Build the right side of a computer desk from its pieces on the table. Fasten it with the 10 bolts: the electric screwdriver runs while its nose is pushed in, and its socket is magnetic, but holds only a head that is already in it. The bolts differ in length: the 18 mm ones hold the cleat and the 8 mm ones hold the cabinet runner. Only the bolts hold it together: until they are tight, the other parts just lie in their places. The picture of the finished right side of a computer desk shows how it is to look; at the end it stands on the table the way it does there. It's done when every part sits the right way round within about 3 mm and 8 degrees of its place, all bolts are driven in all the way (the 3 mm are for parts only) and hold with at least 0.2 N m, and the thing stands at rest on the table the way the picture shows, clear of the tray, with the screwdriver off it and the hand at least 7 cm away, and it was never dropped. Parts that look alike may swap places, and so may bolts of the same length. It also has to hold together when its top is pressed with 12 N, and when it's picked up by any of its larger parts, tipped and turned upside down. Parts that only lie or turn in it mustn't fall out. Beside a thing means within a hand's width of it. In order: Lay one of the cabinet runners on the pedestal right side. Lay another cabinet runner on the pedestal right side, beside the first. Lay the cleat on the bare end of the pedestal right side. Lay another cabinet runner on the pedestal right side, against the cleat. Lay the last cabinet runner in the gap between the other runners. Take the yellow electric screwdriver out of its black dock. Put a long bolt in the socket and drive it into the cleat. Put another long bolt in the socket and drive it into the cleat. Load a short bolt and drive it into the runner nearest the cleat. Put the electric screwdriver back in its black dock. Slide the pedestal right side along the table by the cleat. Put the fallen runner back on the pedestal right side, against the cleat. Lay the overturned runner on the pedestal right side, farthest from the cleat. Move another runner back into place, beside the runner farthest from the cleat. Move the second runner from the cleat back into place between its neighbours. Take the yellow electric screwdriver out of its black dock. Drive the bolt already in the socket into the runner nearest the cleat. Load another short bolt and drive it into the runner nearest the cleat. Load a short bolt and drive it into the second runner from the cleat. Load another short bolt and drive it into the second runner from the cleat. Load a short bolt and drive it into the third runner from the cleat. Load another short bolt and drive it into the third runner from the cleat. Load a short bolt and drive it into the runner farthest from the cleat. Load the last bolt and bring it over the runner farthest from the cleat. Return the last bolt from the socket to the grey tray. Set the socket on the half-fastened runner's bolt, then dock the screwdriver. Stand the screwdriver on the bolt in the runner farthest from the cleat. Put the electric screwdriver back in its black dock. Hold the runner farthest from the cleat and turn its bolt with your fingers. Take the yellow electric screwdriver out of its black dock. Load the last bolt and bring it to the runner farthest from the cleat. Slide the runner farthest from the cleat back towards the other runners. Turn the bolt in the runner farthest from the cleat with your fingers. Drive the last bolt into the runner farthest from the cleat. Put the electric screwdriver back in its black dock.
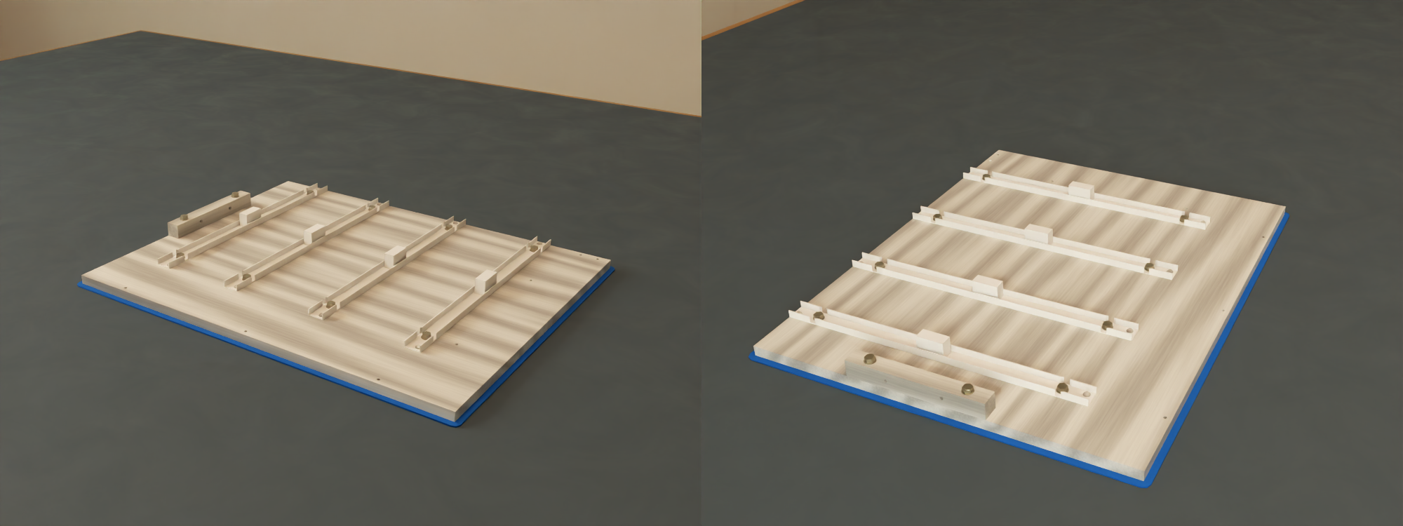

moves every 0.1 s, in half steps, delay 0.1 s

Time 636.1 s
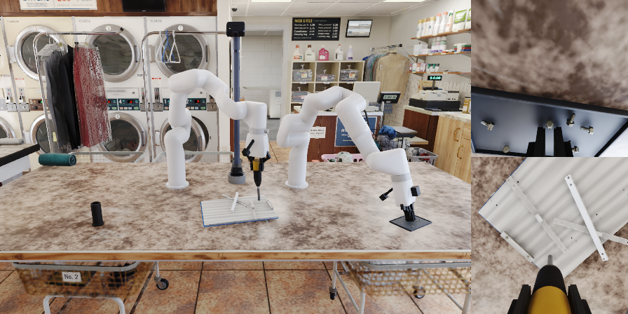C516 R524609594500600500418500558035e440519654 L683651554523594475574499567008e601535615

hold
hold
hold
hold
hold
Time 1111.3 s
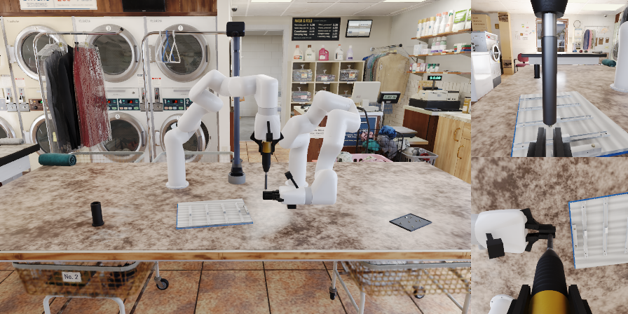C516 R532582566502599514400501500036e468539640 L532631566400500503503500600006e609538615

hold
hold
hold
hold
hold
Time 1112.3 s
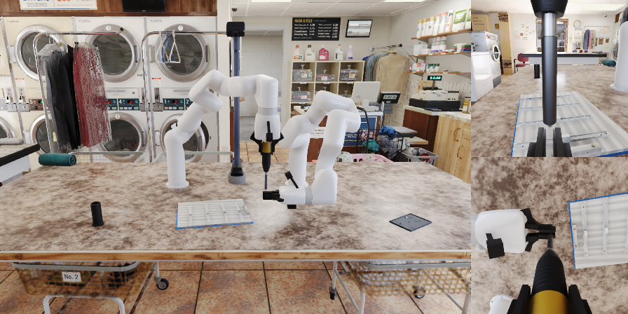C516 R532582566502599514400501500036e468539640 L532631566400500503503500600006e609538615

hold
hold
hold
hold
hold
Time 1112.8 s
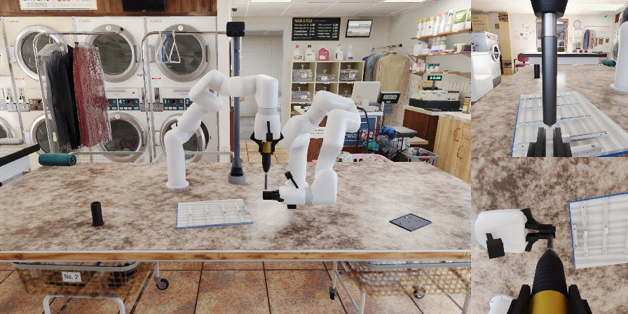C516 R532582566502599514400501500036e468539640 L532631566400500503503500600006e609538615

hold
hold
hold
hold
hold
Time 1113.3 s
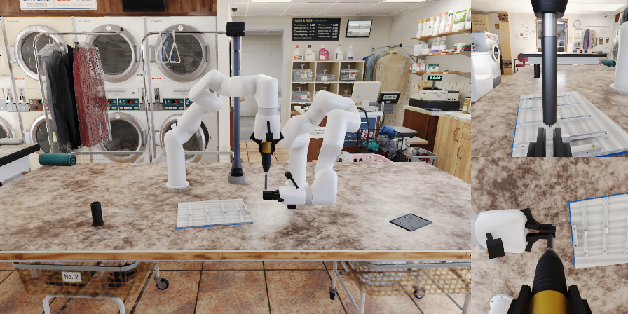C516 R532582566502599514400501500036e468539640 L532631566400500503503500600006e609538615

hold
hold
hold
hold
hold
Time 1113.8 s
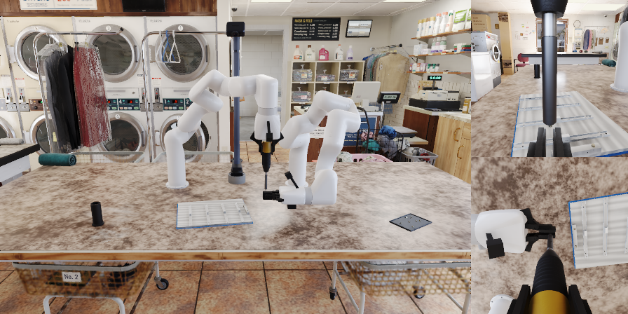C516 R532582566502599514400501500036e468539640 L532631566400500503503500600006e609538615

hold
hold
hold
hold
hold
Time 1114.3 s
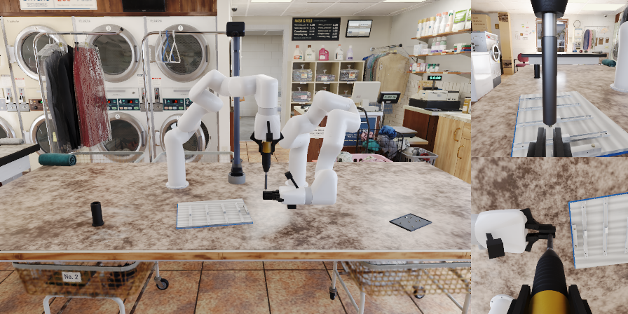C516 R532582566502599514400501500036e468539640 L532631566400500503503500600006e609538615

hold
hold
hold
hold
hold
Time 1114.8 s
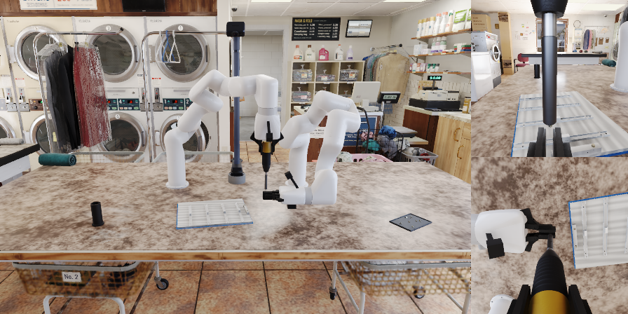C516 R532582566502599514400501500036e468539640 L532631566400500503503500600006e609538615

hold
hold
hold
hold
hold
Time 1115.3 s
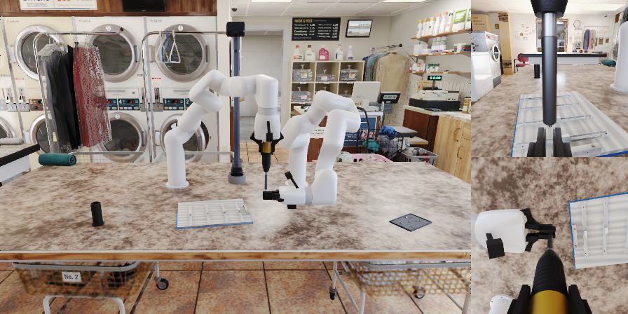C516 R532582566502599514400501500036e468539640 L532631566400500503503500600006e609538615

hold
hold
hold
hold
hold
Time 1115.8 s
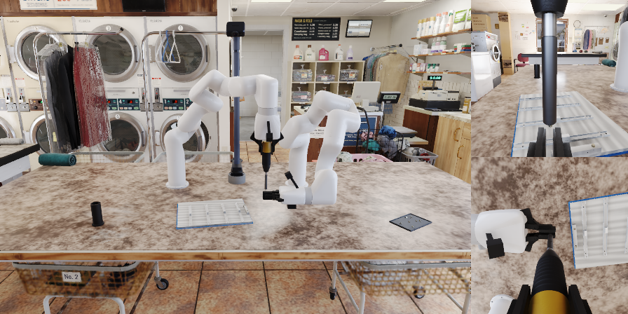C516 R532582566502599514400501500036e468539640 L532631566400500503503500600006e609538615

hold
hold
hold
hold
hold
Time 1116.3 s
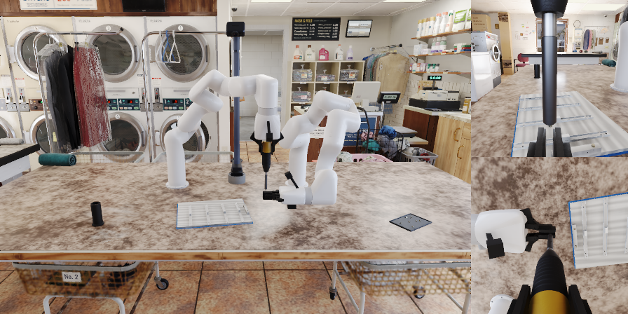C516 R532582566502599514400501500036e468539640 L532631566400500503503500600006e609538615

hold
hold
hold
hold
hold
hold
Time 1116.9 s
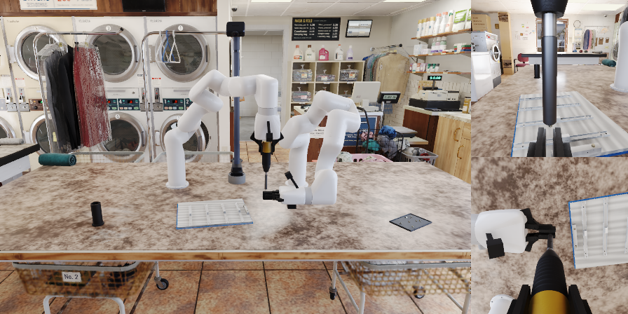C516 R532582566502599514400501500036e468539640 L532631566400500503503500600006e609538615

hold
hold
hold
hold
hold
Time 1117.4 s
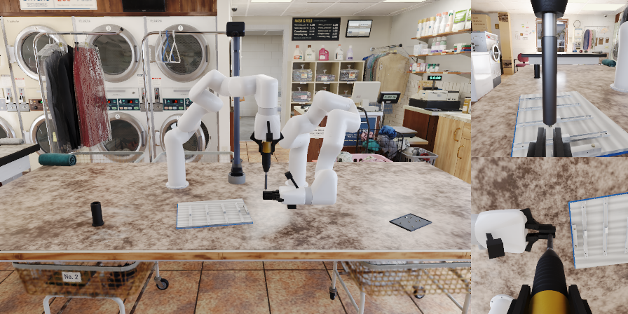C516 R532582566502599514400501500036e468539640 L532631566400500503503500600006e609538615

hold
hold
hold
hold
hold
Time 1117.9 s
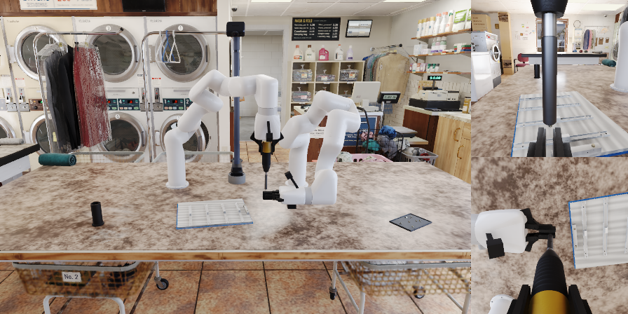C516 R532582566502599514400501500036e468539640 L532631566400500503503500600006e609538615

hold
hold
hold
hold
hold
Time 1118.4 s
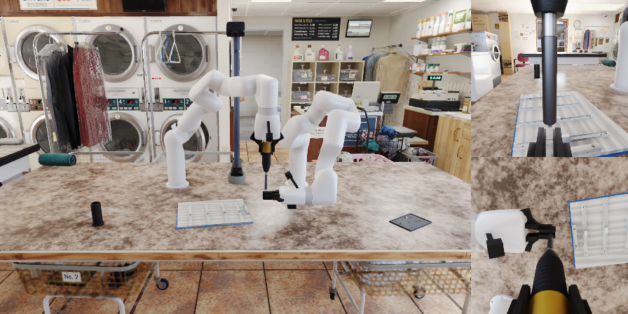C516 R532582566502599514400501500036e468539640 L532631566400500503503500600006e609538615

hold
hold
hold
hold
hold
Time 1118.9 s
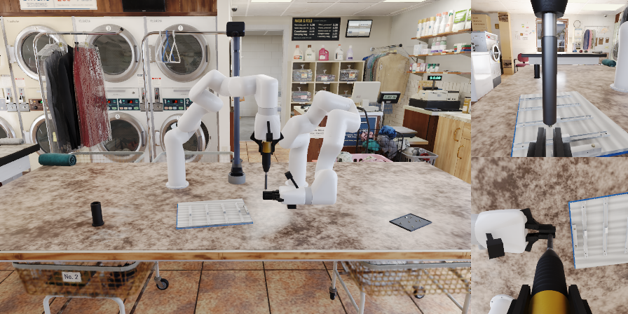C516 R532582566502599514400501500036e468539640 L532631566400500503503500600006e609538615

hold
hold
hold
hold
hold
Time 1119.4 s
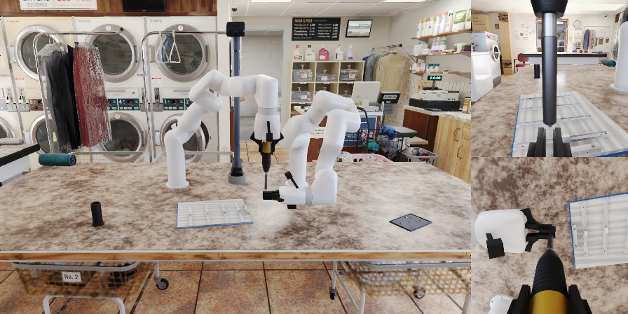C516 R532582566502599514400501500036e468539640 L532631566400500503503500600006e609538615

hold
hold
hold
hold
hold
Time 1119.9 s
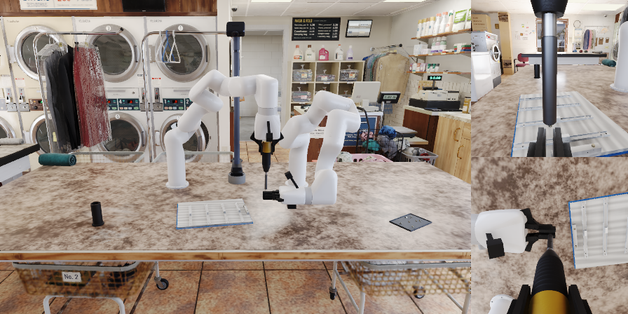C516 R532582566502599514400501500036e468539640 L532631566400500503503500600006e609538615

hold
hold
hold
hold
hold
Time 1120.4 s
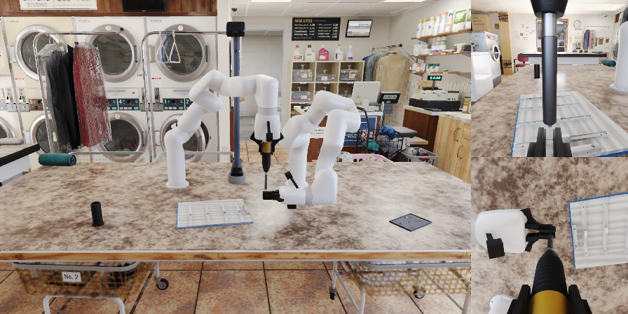C516 R532582566502599514400501500036e468539640 L532631566400500503503500600006e609538615

hold
hold
hold
hold
hold
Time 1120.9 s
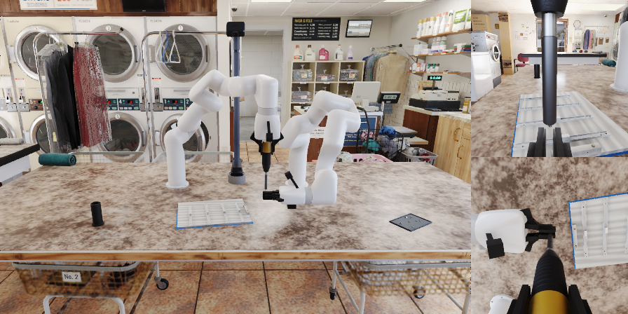C516 R532582566502599514400501500036e468539640 L532631566400500503503500600006e609538615

hold
hold
hold
hold
hold
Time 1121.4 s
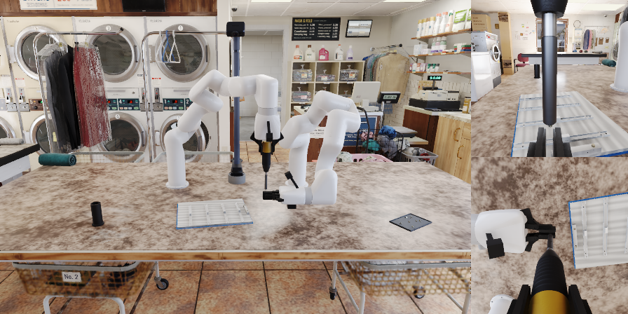C516 R532582566502599514400501500036e468539640 L532631566400500503503500600006e609538615

hold
hold
hold
hold
hold
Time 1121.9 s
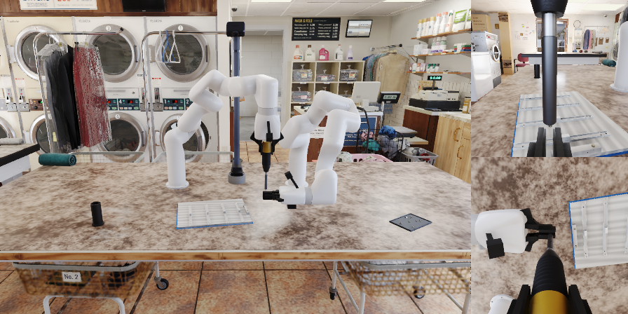C516 R532582566502599514400501500036e468539640 L532631566400500503503500600006e609538615

hold
L500496500
L500490500
L500488500
L500492500
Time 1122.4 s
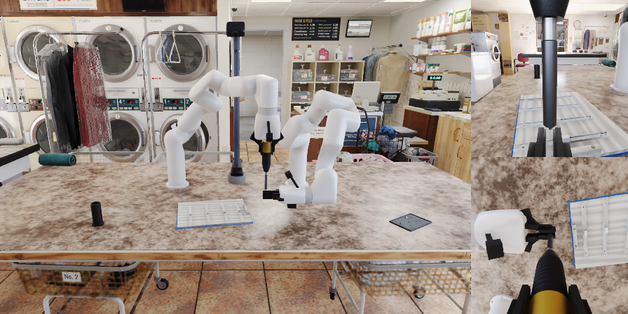C516 R532582566502599514400501500036e468539640 L532630566400500503503500600006e608538616

L500494500
L500494498
L500496498
hold
L500498500
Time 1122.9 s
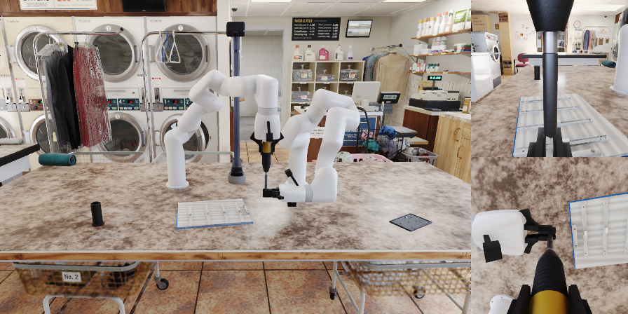C516 R532582566502599514400501500036e468539640 L532628566400500503503500600006e608536617

hold
hold
hold
hold
hold
